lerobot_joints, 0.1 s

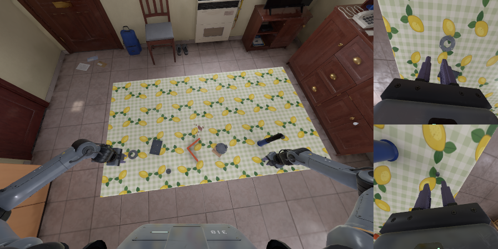R joints 54 65 -121 70 -25 3 -23, 293 -566 62, 0 0 -100, -82 -58 0, 28. L joints 16 70 -52 106 -60 -28 21, 298 400 172, -1 -1 -100, 100 0 -1, 26. Torso joints 713. Base. Head 0 69. Camera 216 0 981, 36 0 -93, 0 -100 0
{"right_j1.pos": 53.6, "right_j2.pos": 64.7, "right_j3.pos": -120.5, "right_j4.pos": 70.1, "right_j5.pos": -25.0, "right_j6.pos": 3.1, "right_j7.pos": -22.9, "right_grip.pos": 30, "left_j1.pos": 15.8, "left_j2.pos": 70.2, "left_j3.pos": -52.5, "left_j4.pos": 106.3, "left_j5.pos": -60.3, "left_j6.pos": -27.8, "left_j7.pos": 20.6, "left_grip.pos": 28, "t1.pos": 713.5, "forward.pos": 0.0, "left.pos": 0.0, "turn_left.pos": 0.0, "pan.pos": 0.0, "tilt.pos": 68.8}

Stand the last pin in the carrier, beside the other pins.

{"right_j1.pos": 52.1, "right_j2.pos": 63.4, "right_j3.pos": -120.9, "right_j4.pos": 66.3, "right_j5.pos": -23.4, "right_j6.pos": 5.7, "right_j7.pos": -24.8, "right_grip.pos": 30, "left_j1.pos": 15.8, "left_j2.pos": 70.2, "left_j3.pos": -52.5, "left_j4.pos": 106.3, "left_j5.pos": -60.3, "left_j6.pos": -27.8, "left_j7.pos": 20.6, "left_grip.pos": 28, "t1.pos": 713.5, "forward.pos": 0.0, "left.pos": 0.0, "turn_left.pos": 0.0, "pan.pos": -0.1, "tilt.pos": 68.8}
